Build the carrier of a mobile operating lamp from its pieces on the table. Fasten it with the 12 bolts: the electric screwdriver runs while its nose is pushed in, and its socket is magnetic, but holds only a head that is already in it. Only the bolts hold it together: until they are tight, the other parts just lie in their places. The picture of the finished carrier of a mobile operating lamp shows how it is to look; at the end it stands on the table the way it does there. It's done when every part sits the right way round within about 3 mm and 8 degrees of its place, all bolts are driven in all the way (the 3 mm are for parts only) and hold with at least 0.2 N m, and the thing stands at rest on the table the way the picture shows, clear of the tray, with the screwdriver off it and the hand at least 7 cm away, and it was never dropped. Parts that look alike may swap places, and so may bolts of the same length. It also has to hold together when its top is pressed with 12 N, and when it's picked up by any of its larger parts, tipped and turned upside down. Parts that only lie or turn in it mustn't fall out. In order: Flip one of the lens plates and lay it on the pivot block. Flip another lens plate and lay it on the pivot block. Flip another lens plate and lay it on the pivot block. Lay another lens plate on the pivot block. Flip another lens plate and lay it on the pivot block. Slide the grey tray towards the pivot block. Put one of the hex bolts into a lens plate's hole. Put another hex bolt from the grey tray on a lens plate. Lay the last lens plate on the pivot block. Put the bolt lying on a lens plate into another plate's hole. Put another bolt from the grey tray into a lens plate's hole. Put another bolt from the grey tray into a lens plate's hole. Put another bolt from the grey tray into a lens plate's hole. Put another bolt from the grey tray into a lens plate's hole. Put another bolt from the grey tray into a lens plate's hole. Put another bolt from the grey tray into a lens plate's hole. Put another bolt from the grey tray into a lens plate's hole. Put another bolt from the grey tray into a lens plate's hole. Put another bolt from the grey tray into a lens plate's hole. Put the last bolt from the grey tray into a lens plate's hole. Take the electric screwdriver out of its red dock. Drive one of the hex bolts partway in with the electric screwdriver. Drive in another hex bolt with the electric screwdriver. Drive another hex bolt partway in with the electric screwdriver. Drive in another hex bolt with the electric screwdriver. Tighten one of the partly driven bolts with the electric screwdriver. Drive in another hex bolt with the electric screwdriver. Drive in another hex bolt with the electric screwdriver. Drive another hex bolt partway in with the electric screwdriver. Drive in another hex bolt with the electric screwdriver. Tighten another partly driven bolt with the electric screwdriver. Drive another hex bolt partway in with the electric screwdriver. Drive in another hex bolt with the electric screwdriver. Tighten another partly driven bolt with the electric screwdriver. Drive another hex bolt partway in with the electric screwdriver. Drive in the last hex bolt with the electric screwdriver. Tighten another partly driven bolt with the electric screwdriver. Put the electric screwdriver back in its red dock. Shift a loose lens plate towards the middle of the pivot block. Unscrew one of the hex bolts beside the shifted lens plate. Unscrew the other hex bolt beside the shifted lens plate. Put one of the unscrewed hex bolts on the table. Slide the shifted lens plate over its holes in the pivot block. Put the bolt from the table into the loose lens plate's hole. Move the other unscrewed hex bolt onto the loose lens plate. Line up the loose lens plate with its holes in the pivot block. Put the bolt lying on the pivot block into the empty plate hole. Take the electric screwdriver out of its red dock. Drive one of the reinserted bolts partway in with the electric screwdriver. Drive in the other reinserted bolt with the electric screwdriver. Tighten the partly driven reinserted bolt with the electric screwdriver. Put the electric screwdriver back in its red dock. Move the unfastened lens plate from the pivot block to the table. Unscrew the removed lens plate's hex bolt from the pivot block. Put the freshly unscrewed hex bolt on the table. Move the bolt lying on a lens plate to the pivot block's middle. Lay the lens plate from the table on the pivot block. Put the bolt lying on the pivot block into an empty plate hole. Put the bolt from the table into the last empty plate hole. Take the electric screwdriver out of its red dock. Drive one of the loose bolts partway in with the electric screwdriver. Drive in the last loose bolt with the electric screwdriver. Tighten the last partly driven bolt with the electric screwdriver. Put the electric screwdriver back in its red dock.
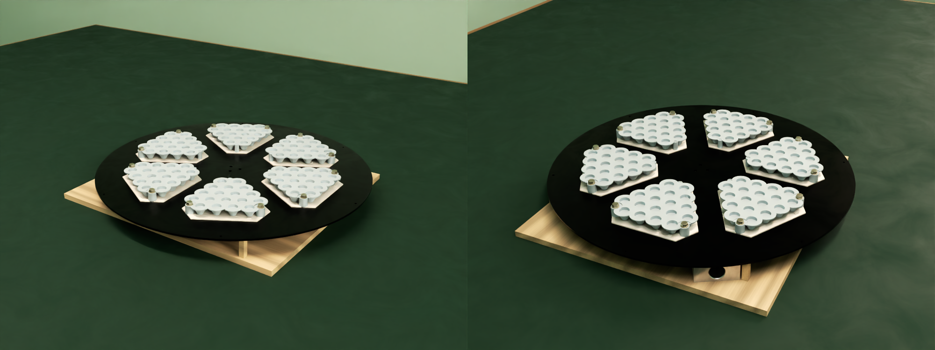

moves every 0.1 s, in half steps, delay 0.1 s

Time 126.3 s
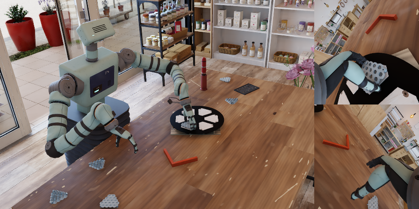C529 R450716544502600500589498454081t512490603i518588605m503590605e368715548 L530744624504600501463501593073t512505604i518419605m503420606e510697720

L499496501t500507499i500491499m500491500
hold
L499494501i500497499
L500494500t501500500
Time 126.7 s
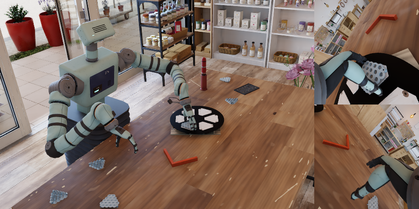C529 R450716544502600500589498454081t512490603i518588605m503590605e368715548 L530744624504600501463501593081t512511603i518410604m503411606e510696720

L500494500
L499494499
hold
L499496501
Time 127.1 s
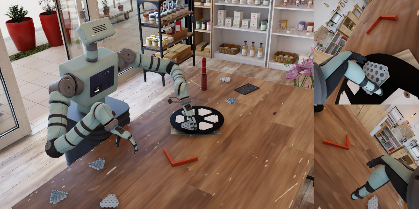C529 R450716544502600500589498454081t512490603i518588605m503590605e368715548 L530743624504600501463501593081t513510603i518411604m503411606e511696720

hold
hold
L499496501
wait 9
L499494501
L497486503
L499470504
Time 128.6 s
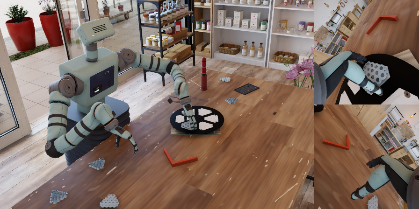C529 R450716544502600500589498454081t512490603i518588605m503590605e368715548 L530742624505600501463501593081t513510603i518411604m503411606e511695720

L501454507500496500500
L501440518501490501500
L500434531501484501500
L498436549500476503500
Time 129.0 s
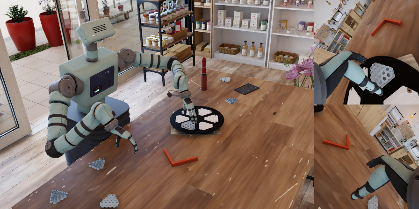C529 R450716544502600500589498454081t512490603i518588605m503590605e368715548 L530730628504600502456500590081t513510603i518411604m503411606e512688724

L498442564499470504500
L498448569499468504500
L496456565501470504500
L497466548501476504500
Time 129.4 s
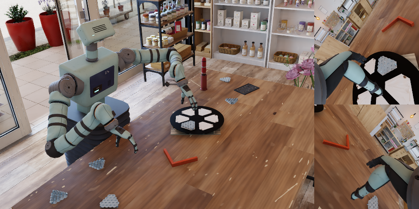C529 R450716544502600500589498454081t512490603i518588605m503590605e368715548 L530719642501600501437500577081t513510603i518411604m503411606e510677736

L500478528500484503500
L500488514
hold
hold
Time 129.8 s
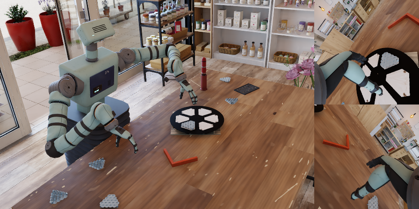C529 R450716544502600500589498454081t512490603i518588605m503590605e368715548 L530716646500600501431499573081t513510603i518411604m503411606e509673739

hold
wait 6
Le500526494
Le499554493
L499498501e494570489
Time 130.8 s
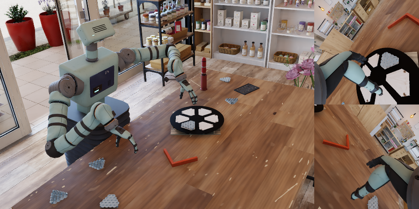C529 R450716544502600500589498454081t512490603i518588605m503590605e368715548 L530716646500600501431499573081t513510603i518411604m503411606e509679738

Le492578483
Le489582477
Le486576474
hold
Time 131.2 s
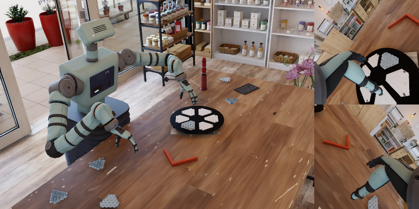C529 R450716544502600500589498454081t512490603i518588605m503590605e368715548 L530716646499600501431499573081t513510603i518411604m503411606e506696735

Le499516490
L499498501
hold
hold
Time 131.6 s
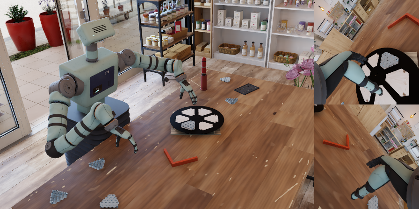C529 R450716544502600500589498454081t512490603i518588605m503590605e368715548 L530716646500600501431499573081t513510603i518411604m503411606e506698734

hold
hold
hold
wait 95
B494495500
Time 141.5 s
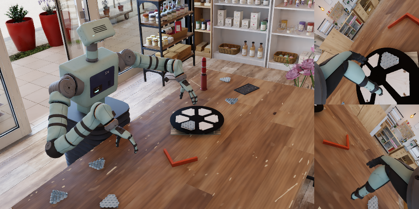C529 R450716544502600500589498454081t512490603i518588605m503590605e368715548 L530716646500600501431499573081t513510603i518411604m503411606e506698734

B485488500
B475480500
B466472499
B460467499
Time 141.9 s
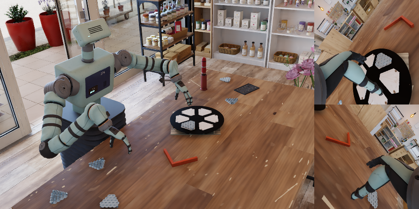C529 R437716544502600500589498454081t512490603i518588605m503590605e354715547 L517717646499600501431499573081t513510603i518411604m503411606e492697733

B455464499
B453462499
B455463499
B458466499
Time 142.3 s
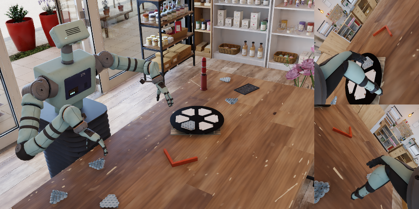C529 R410716542502600500589498454081t512490603i518588605m503590605e328715546 L490716644500600501432499573081t513510603i518411604m503411606e467698732

B464471500
B472477500
B482485500
B492493500
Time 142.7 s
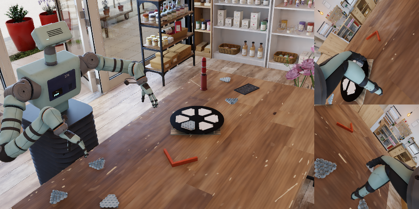C529 R393716541503600500589498454081t512490603i518588605m503590605e312715546 L473716643500600502432499573081t513510603i518411604m503411606e450698731

hold
hold
hold
hold
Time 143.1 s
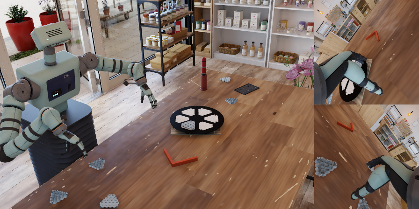C529 R394717542502600500589498454081t512490603i518588605m503590605e311715546 L474717643500600501432499573081t513510603i518411604m503411606e450698731

hold
hold
hold
hold
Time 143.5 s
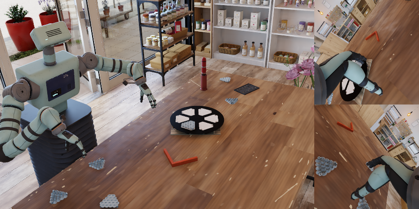C529 R393716542502600500589498454081t512490603i518588605m503590605e311715546 L474716643500600501432499573081t513510603i518411604m503411606e450698731

hold
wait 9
Lm501500500
Li499500500m500511500
Li497500500m501535490
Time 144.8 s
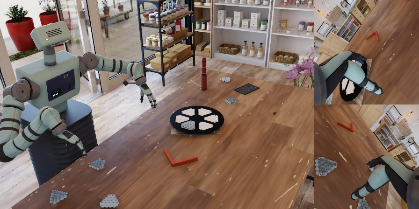C529 R393716542502600500589498454081t512490603i518588605m503590605e311715546 L474716643500600501432499573081t513510603i518411604m503411606e450698731

Li496500500m501549470
Li496501500m502538462
Lm501519469
hold
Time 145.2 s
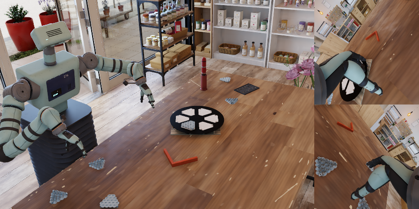C529 R393716542502600500589498454081t512490603i518588605m503590605e311715546 L474716643500600501432499573062t513510603i514411604m505461574e450698731

Lm500502494
Lm500501496
hold
hold
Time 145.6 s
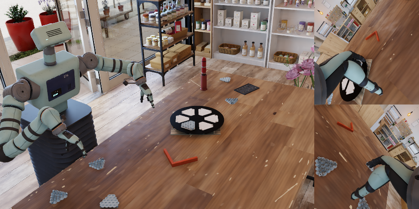C529 R393716542502600500589498454081t512490603i518588605m503590605e311715546 L474716643500600501432499573060t513510603i513411604m505464564e450698731

hold
R499498501500498500500 L496498499t500492501i500509501
R500502506500494500500 L492498494497506500500t500486501i500515501
R503506511500486500500 L483498486492512500500t500485501i500516501
R508512520500476500500 L472500474486518500500t499488500i499514500
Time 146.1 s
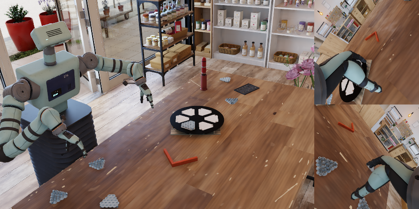C529 R393717542502600500590498457081t512490603i518588605m503590605e311716546 L473717642500600500434500575045t513501605i513423605m505464563e449699731

R511516526500468500500 L465504467482524498500t499488500i499514500
R512516527499464499500 L461504463482528498500t500487500i500508500
R512516530500462497500e514522517 L459504461482530498500t500492500i501506500m500500499
R511518531501462499500 L461504460479530498500t501480496i502518496m500500498
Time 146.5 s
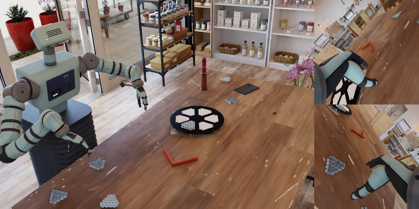C529 R396721548502600500598498481081t512490603i518588605m503590605e313720549 L465718634500599487449511586024t513486605i512436605m505464563e446707729

R511518531500464500500 L461504460479528498500t503468490i504531489m500500497
R511516528500464500500 L461502460480528500500t504464485i505534484e478542477
R511518528500464500500 L459502461480530500500t499511503i498487504m500500502
R510524533500464500500e517518517 L459502464479530498500i497481506
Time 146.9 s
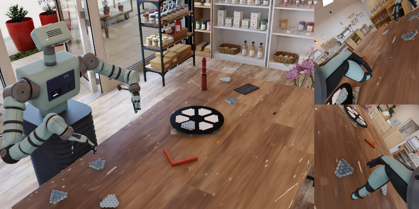C529 R398726554502600501600498510081t512490603i518588605m503590605e315722552 L456719624496596473470525592000t513465600i516458599m505464560e442716724

R511532534500462500500 L459504464479528498500
R515542536500464500500 L461504460480528500500i498492501
R518550538500464500500 L462504459480530500500t500503500
R518552538500466500500e524526533 L461502460480530500500
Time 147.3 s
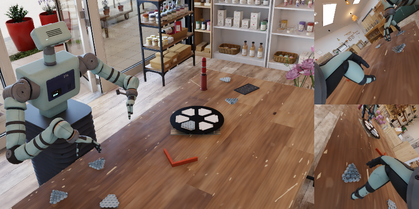C529 R401735561502600501593498537081t512490603i518588605m503590605e319727557 L447720614489591460491539592017t512482605i513440605m505464563e438722719

R514546537500470500500 L459500461480530500500
R508534528500478500500 L458500460479528498500e481528457
R504522518500486500500 L454504453479528498500
L450508443480528500500
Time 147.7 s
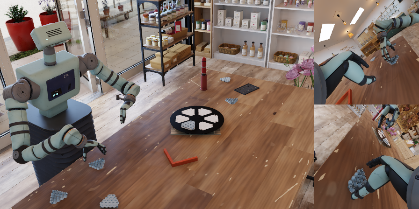C529 R404744568501600501583498556081t512490603i518588605m503590605e322731561 L438721604479584450512553584018t512482604i513439605m505464563e435728710

L447510437480528500500
L443510436480528500500
L443508436482528498500
L444506440482528498500e471512425
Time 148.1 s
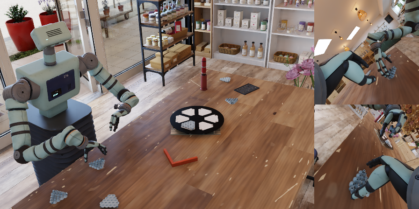C529 R404745568501600501582498557081t512490603i518588605m503590605e322731562 L425723590468576444529565571018t512482604i513439605m505464563e430731695

L450504449482524498500
L462500464487516498500
L478498480493510499500
R500498503 L490498493
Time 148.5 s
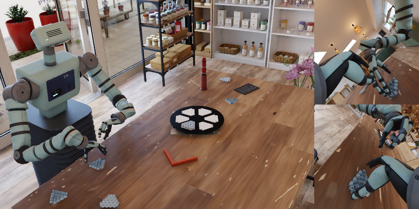C529 R404745568501600501582498557081t512490603i518588605m503590605e322731561 L416724579459570442540571557018t512482604i513439605m505464563e426732684

hold
hold
hold
hold
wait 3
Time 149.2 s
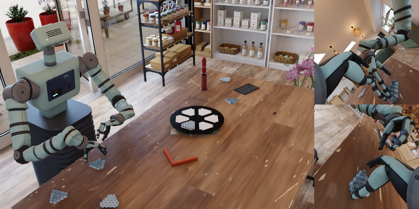C529 R404745568501600501582498557081t512490603i518588605m503590605e322731562 L415724579458570442541572556018t512482604i513439605m505464563e426732684

Rt500502501i500499500m500498500
R499498501
R499502499501498499500
R500506497
R500506500
